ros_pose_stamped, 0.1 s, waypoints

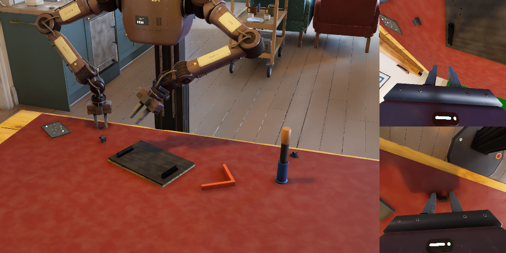R 211 -245 12, 0 0 -100, -40 91 0, 32. L 410 28 186, 41 -58 -71, 45 80 -39, 27. Base. Camera 1922 746 1007, -85 -27 -46, -30 95 -1
right_pose: {position: {x: 0.2108, y: -0.2454, z: 0.0120}, orientation: {x: -0.206, y: 0.978, z: 0.000, w: 0.001}}
right_gripper: {position: 0.0324}
left_pose: {position: {x: 0.4104, y: 0.0283, z: 0.1855}, orientation: {x: 0.169, y: 0.909, z: -0.266, w: 0.273}}
left_gripper: {position: 0.0267}
base: {forward: 0.0000, left: 0.0000, turn_left: 0.000}

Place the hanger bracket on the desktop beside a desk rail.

right_pose: {position: {x: 0.2107, y: -0.2454, z: 0.0121}, orientation: {x: -0.206, y: 0.978, z: 0.000, w: 0.002}}
right_gripper: {position: 0.0005}
left_pose: {position: {x: 0.4099, y: 0.0284, z: 0.1850}, orientation: {x: 0.170, y: 0.909, z: -0.264, w: 0.273}}
base: {forward: -0.0002, left: -0.0003, turn_left: 0.000}
